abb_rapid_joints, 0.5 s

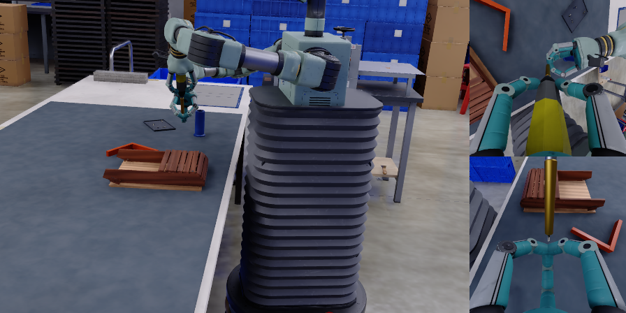R joints 50 61 -59 109 -83 63 -133, 450 -163 116, 8 82 -57, 84 -36 -41, 0, tips 0 -6 132, 5 3 132, -6 3 131. L joints 101 17 -90 98 -92 75 -26, 459 -89 250, -5 -49 -87, 12 -87 48, 27, tips 0 21 145, 19 -11 145, -18 -11 146. Torso joints 309. Base. Camera 476 1782 652, -11 -94 -33, -99 10 5
T_ROB_R: MoveAbsJ [50.0,60.6,-58.6,109.0,-83.1,62.6,-133.3], vmax, fine, tool0;
T_ROB_R: g_MoveTo 0.0;
T_ROB_R: Set_thumb [0.0,-6.2,131.7];
T_ROB_R: Set_index [5.4,3.1,131.6];
T_ROB_R: Set_middle [-6.1,3.3,131.3];
T_ROB_L: MoveAbsJ [101.0,17.4,-89.8,97.6,-91.8,74.6,-26.2], vmax, fine, tool0;
T_ROB_L: g_MoveTo 27.0;
T_ROB_L: Set_thumb [0.0,21.4,145.1];
T_ROB_L: Set_index [18.8,-11.3,145.3];
T_ROB_L: Set_middle [-18.3,-10.7,145.6];
Set_torso [309.3];
Set_base [0.0,0.0,0.0];

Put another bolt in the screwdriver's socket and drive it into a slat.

T_ROB_R: MoveAbsJ [52.9,58.9,-60.9,111.1,-88.5,63.0,-122.1], vmax, fine, tool0;
T_ROB_R: Set_thumb [0.0,0.5,126.7];
T_ROB_R: Set_index [-3.8,-2.1,124.1];
T_ROB_R: Set_middle [3.4,-1.7,124.3];
T_ROB_L: MoveAbsJ [103.5,20.9,-90.6,99.7,-91.0,78.1,-24.6], vmax, fine, tool0;
T_ROB_L: g_MoveTo 12.2;
T_ROB_L: Set_thumb [0.0,-5.8,129.8];
T_ROB_L: Set_index [-13.4,10.6,120.2];
T_ROB_L: Set_middle [13.6,9.5,120.6];
